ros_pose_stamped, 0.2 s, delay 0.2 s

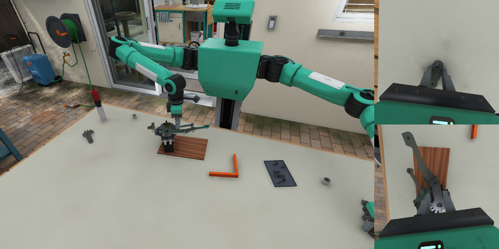R 492 -138 933, 1 1 -100, 93 38 1, 31. L 634 665 772, 1 0 -100, 16 -99 0, 26. Base. Camera 1177 195 1510, -73 -31 -61, -37 93 -3
right_pose: {position: {x: 0.4920, y: -0.1382, z: 0.9335}, orientation: {x: 0.559, y: 0.829, z: 0.006, w: 0.001}}
right_gripper: {position: 0.0313}
left_pose: {position: {x: 0.6342, y: 0.6652, z: 0.7721}, orientation: {x: -0.997, y: -0.080, z: -0.005, w: 0.000}}
left_gripper: {position: 0.0262}
base: {forward: 0.0000, left: 0.0000, turn_left: 0.000}

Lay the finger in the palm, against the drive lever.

right_pose: {position: {x: 0.4944, y: -0.1333, z: 0.9402}, orientation: {x: 0.554, y: 0.831, z: 0.036, w: -0.019}}
right_gripper: {position: 0.0294}
left_pose: {position: {x: 0.6325, y: 0.6483, z: 0.7893}, orientation: {x: -0.995, y: -0.096, z: -0.003, w: -0.020}}
left_gripper: {position: 0.0170}
